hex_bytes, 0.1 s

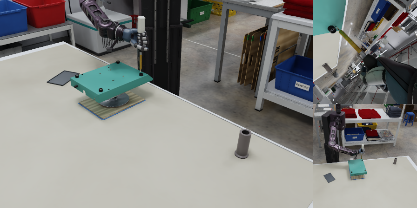R -38 431 1162, 52 7 -85, 83 18 52, 0, tips 29 54 86, 17 32 56, 5 30 57, -8 27 53, -18 26 51. Base. Camera 705, 0 51 86, 100 -1 0

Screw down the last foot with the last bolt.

7F880A7E97837E67FDFFF800800800800800800800800800800800800800800800800800800
